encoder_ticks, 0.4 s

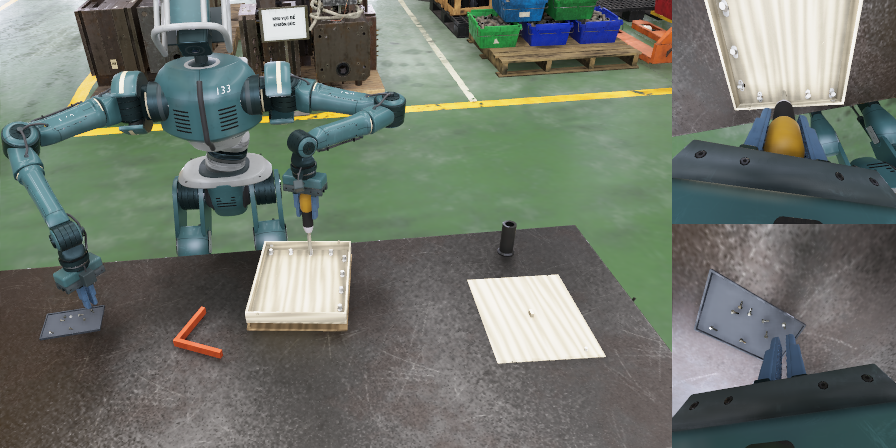R joints 92 49 -124 86 -86 59 165, 484 -316 47, -1 0 -100, -78 63 1, 8. L joints 74 72 -80 133 -97 89 36, 327 266 172, 0 -1 -100, -41 -91 1, 36. Torso joints 399. Base. Camera 1708 281 1035, -84 4 -55, 7 100 -4
3099,2601,641,3031,1073,2714,3927,8,2891,2868,1133,3558,940,3059,2461,36,399,0,0,2048

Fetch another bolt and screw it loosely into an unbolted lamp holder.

3099,2602,640,3032,1072,2714,3927,9,2900,2872,1144,3564,955,3071,2485,0,399,0,0,2048
